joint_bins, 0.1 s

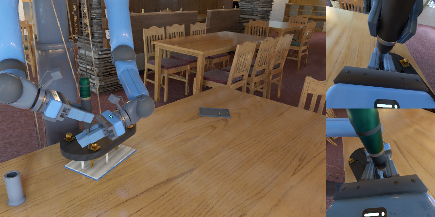R joints 12 13 92 63 -101 103, 526 -112 219, 11 87 -49, 99 -14 -4, 30. L joints -17 21 58 74 -73 86, 522 -131 139, -3 -95 -30, -100 2 4, 14. Torso joints 724. Base. Camera 1291 -403 573, -74 55 -38, 58 81 3

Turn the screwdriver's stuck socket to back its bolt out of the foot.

125 128 132 123 128 130 0 129 128 125 132 129 124 0 128 128 128 128
